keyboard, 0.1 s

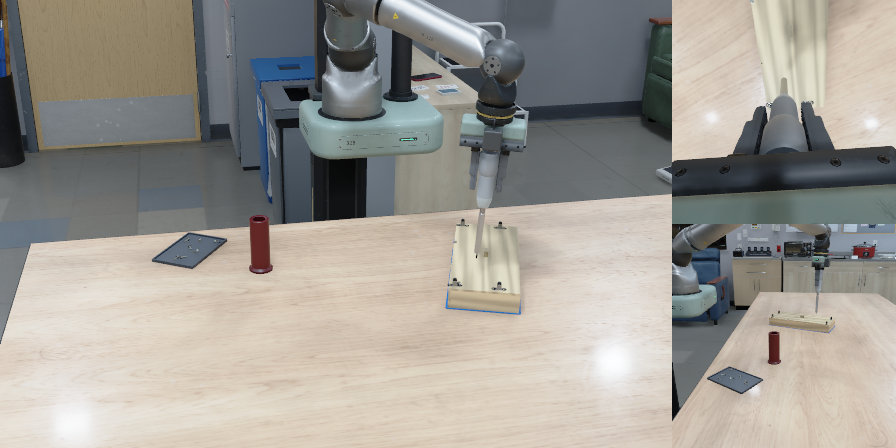R 272 550 1476, -5 100 3, 98 5 -18, 35. Base. Camera 771, 0 39 92, 100 0 0

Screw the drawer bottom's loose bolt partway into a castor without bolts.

> d12 f1 s13 j1 x10
